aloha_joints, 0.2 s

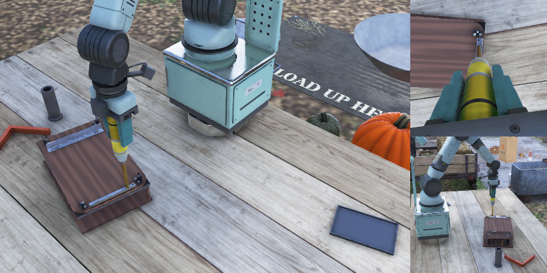R joints -15 27 -1 113 0 40 14, 425 77 244, 0 -1 -100, -1 100 -1, 36. Camera 835 708 871, -56 -51 -66, -67 75 -1
[-0.259, 0.469, -0.010, 1.967, -0.005, 0.701, 0.247, 0.38]

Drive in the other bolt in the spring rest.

[-0.259, 0.476, -0.010, 1.970, -0.005, 0.690, 0.248, 0.01]
